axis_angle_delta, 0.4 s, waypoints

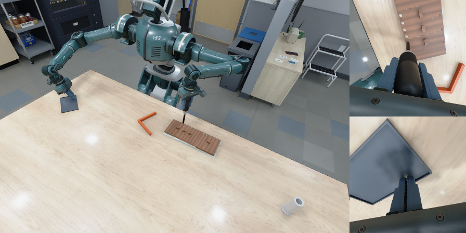R 488 -334 778, -18 32 -93, -87 -49 0, 2. L 289 372 931, 0 0 -100, 90 -44 0, 33. Base. Camera 1007 639 1612, -64 -29 -71, -49 87 9

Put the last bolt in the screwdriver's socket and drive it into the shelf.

right position: 0.0 0.1 0.5; rotation: 0.57 0.70 -0.43 0.1; gripper: 0.0
left position: 0.0 0.0 0.0; gripper: 0.0
base: 0.0 0.0 0.0
